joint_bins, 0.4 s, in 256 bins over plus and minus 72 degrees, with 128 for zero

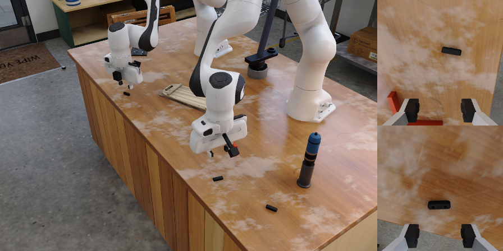R joints -1 34 15 117 -16 31 4, 632 -208 58, 0 0 -100, -37 93 0, 50. L joints 40 31 -47 128 39 37 -133, 586 448 98, -1 1 -100, 99 -14 -1, 50. Camera 1173 1180 917, -43 -67 -60, -84 55 -2

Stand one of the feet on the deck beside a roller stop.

128 128 128 128 128 128 128 158 110 138 140 117 131 128 104 158
